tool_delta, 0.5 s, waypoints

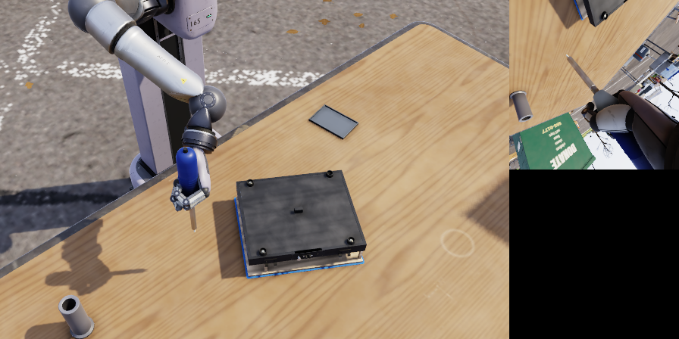R -146 778 565, -74 30 -60, 66 42 -62, 0, tips 31 51 88, 17 31 68, 5 31 67, -8 28 63. Base. Camera 1788, 1 77 64, 100 -1 0

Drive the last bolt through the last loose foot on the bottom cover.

R499500499500501500500t498511493i499506474m501507475r500509476 B515611500
